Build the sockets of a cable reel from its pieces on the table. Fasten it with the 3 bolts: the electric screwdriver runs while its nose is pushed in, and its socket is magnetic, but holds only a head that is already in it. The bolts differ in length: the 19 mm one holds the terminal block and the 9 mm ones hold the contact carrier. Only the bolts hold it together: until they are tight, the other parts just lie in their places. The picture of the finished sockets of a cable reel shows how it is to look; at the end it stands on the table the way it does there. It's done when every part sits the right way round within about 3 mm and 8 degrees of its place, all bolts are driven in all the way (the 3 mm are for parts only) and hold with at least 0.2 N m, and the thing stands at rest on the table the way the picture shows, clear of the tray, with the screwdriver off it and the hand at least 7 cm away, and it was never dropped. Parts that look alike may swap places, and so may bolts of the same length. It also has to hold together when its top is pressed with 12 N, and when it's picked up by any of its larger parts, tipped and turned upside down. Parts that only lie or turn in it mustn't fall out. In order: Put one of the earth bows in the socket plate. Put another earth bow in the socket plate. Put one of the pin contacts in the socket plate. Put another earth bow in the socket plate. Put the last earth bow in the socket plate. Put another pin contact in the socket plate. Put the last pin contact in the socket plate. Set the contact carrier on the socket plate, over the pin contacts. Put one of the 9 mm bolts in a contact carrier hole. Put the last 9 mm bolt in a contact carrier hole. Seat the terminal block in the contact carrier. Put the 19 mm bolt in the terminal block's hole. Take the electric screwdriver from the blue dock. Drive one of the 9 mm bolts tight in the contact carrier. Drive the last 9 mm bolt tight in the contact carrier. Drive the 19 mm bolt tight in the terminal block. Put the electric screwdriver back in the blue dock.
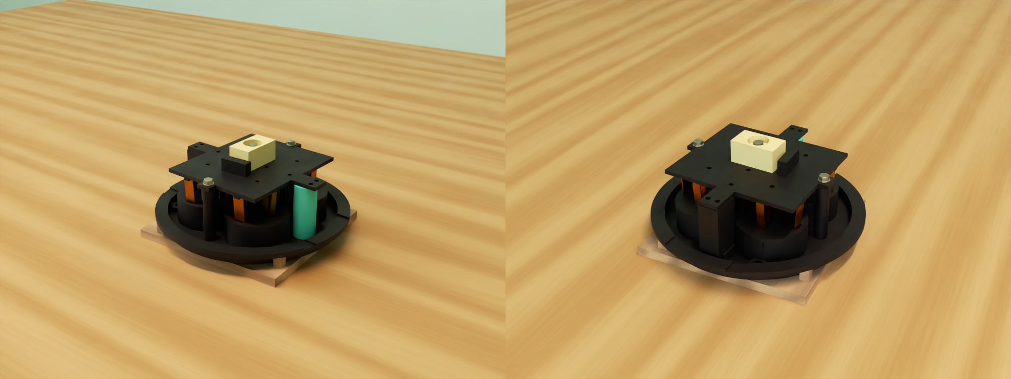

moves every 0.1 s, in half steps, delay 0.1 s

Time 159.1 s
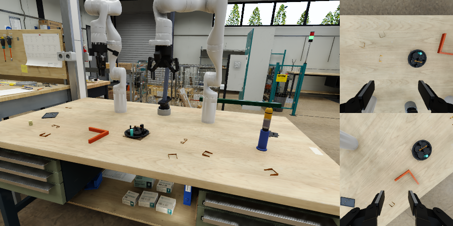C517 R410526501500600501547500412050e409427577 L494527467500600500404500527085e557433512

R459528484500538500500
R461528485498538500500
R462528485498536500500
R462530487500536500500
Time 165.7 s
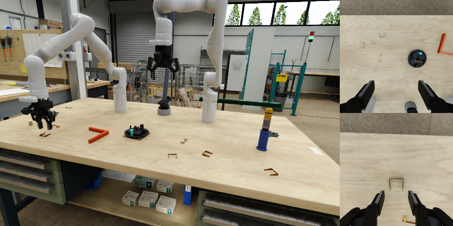C517 R343593474500600500403500524050e386462515 L494527467500600500404500527085e557433512

R498530500
R500522500
R500510498
R500504500
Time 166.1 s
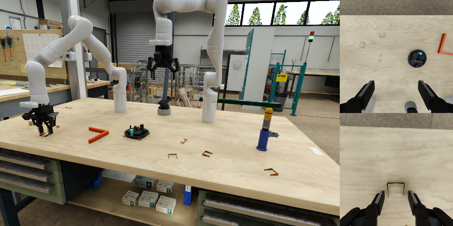C517 R343599474500600500403500524050e384465513 L494527467500600500404500527085e557433512

hold
R500500500502500500460
R500500500500500500460
R500500500500500500460
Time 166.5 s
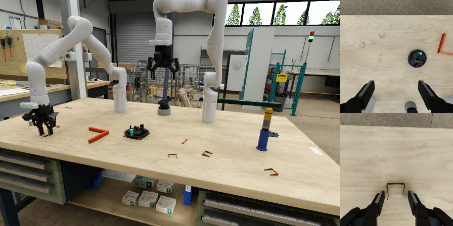C517 R343600474500600501403500524050e384466513 L494527467500600500404500527085e557433512

R500500500500500500460
R500500500500500500490
R500500500500500500490
R500500500500500500490
hold
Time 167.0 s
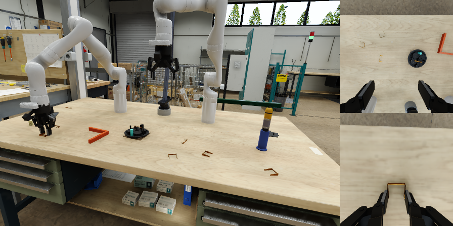C517 R343600474500600501403500524034e384466513 L494527467500600500404500527085e557433512

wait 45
R500494500
R502484500
R500464500
R502444500 L500500500500500500464
R513430497498494501500e528458529 L498500500500498500500
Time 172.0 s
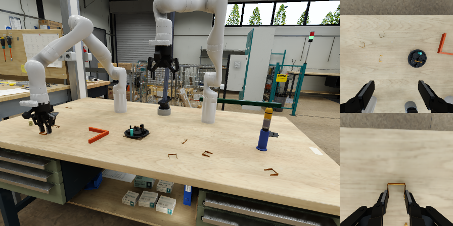C517 R343597474500600500403500524034e385464514 L494527467500600500404500527085e557433512

R530424493493486503500 L496502499502494499500
R554440490487478503500 L493506496506488499500
R567464487483472502500 L489510493509480498500
R579486488481468502500 L486514490511472498500
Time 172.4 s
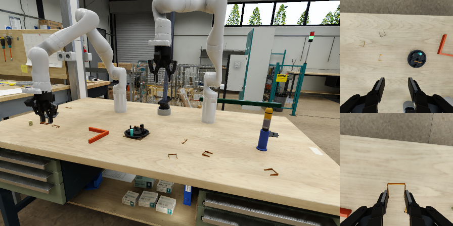C517 R348582473499600495401500515034e391453523 L493527466501600502403500523049e556434510

R577488485479468501500 L480514491513468499500
R578486483480468499500 L480516489515464499500
R577488485480468497500 L480516489515464499500
R579488486481468495500 L480516487514464501500
